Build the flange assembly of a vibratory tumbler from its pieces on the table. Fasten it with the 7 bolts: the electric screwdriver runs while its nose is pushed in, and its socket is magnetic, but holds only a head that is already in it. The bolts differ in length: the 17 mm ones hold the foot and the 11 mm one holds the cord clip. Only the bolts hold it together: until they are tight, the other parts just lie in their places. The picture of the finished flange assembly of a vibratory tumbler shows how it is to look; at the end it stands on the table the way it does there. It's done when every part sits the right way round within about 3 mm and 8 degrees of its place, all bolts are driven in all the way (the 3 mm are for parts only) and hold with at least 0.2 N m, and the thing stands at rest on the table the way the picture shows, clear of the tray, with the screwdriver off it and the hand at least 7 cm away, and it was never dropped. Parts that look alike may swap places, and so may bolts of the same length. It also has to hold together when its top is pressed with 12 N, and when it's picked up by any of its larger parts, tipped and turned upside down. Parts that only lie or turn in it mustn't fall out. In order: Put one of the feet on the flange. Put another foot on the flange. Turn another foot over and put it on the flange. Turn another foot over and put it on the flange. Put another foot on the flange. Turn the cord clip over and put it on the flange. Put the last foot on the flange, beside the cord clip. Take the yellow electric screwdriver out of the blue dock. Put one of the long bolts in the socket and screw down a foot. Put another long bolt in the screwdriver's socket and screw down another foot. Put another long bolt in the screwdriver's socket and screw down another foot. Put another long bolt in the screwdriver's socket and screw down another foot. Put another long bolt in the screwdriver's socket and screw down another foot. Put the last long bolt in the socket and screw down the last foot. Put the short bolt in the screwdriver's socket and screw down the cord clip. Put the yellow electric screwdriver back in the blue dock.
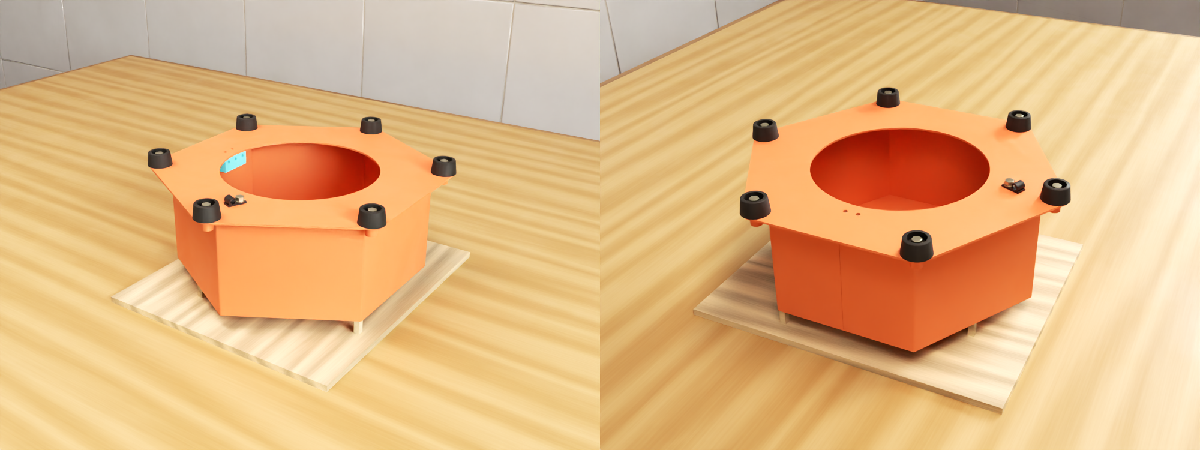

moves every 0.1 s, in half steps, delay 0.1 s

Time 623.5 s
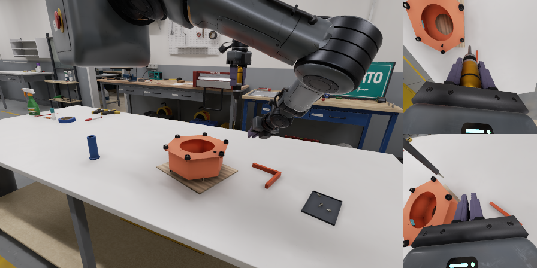C520 R558574453474563573597521515009e556499340 L538526473499600501582500557036e471430493

R561544417456528516500 L474544467500520500500
R563540420455532515500 L482538476500514500500
R563542423455534512500 L491530487500508500500
R562542421458534509500 L497522497
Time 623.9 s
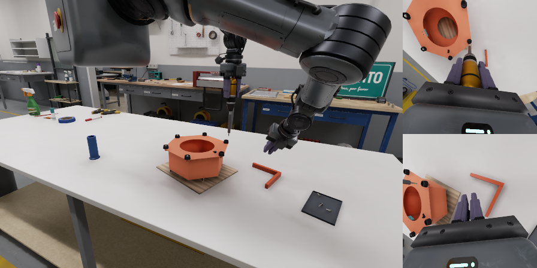C520 R571583435479581554592535484009e557496340 L532537466499600502590500543036e473434494

R558542417458534507500e510490521
R558540414459536504500 L500502500
R558538414460538502500 L500498500
R555538414460538500500 Le500494497
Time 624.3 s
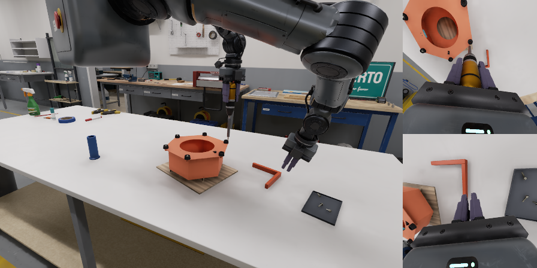C520 R584591419485594531581529450009e559494344 L532540465499600502591500542036e473435494

R558538417461538497500
R557534422465536496500
R548532436472528495500
R534532450479522494500
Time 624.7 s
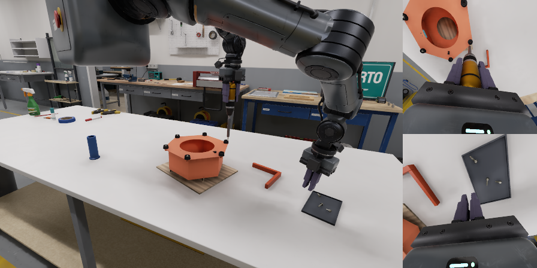C520 R594598404491599509565513425009e560496351 L532540465499600502591500542036e474435493

R518530474488512495500
R506524495
R501514502
hold
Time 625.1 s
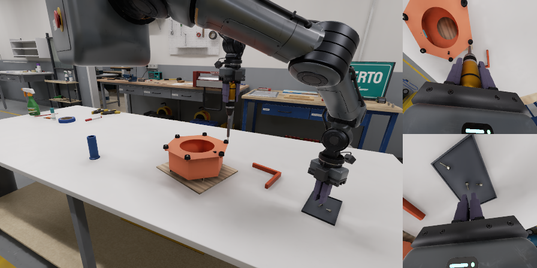C520 R601605396494600497554501416009e560499357 L532540465499600502591500542036e474435493

hold
hold
hold
hold
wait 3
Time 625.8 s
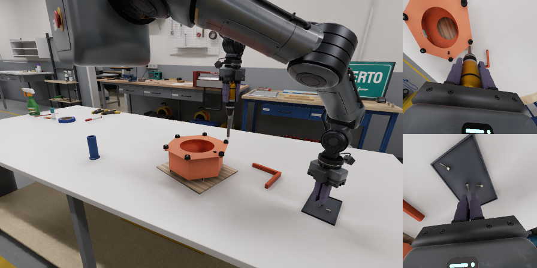C520 R600606396494600497555501416009e559499357 L532540465499600502591500542036e474435493

hold
hold
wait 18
R501500502
R505510503 L496500508
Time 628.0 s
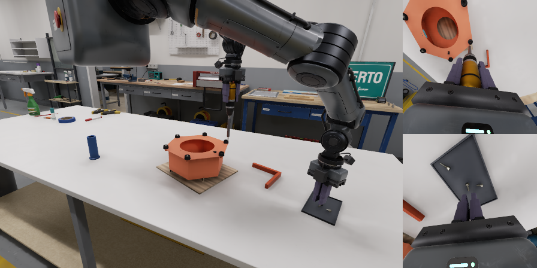C520 R600606396494600497555501416009e559499357 L532540465499600502591500542036e474435493

R509520508500502500500 L490500519
R509522508 L490504519
R507520505 L496506511
R504514502
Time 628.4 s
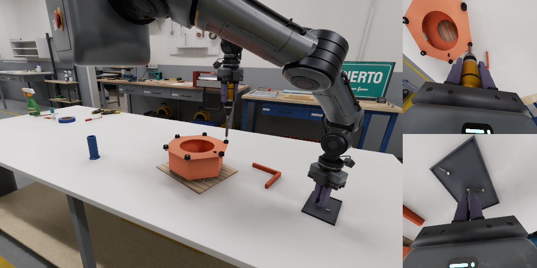C520 R602608397494600497554501416009e559502362 L530541468499600502591500542036e472435496

R503508500 L500500500
R500506503
R500506500
hold
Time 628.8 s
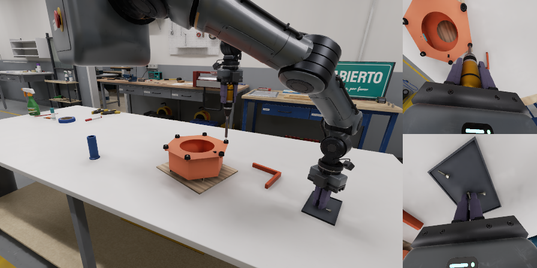C520 R602611397494600497554501416009e558503365 L530542469499600502591500542036e472435496

hold
R501500502500500500491
hold
hold
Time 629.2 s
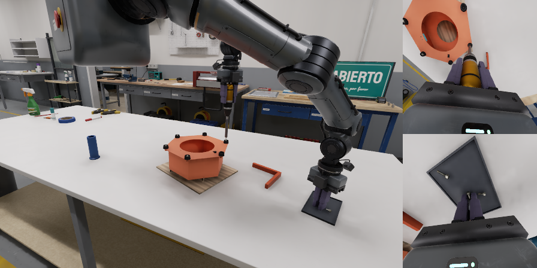C520 R602612397494600497554501416009e558504365 L530542469499600502591500542036e472435496

hold
hold
hold
hold
